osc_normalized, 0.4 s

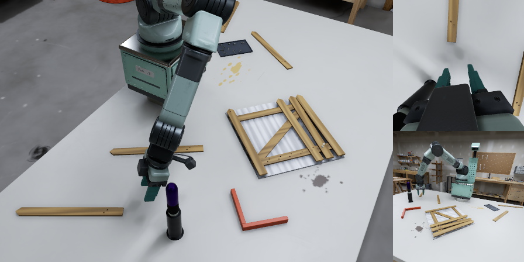R 241 -458 69, -21 -21 -95, -72 69 0, 44. Camera 681 -920 958, -36 59 -72, 85 52 0

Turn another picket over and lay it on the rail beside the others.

[-0.280, -0.347, -0.062, -0.036, 0.038, -0.315, 0.07]
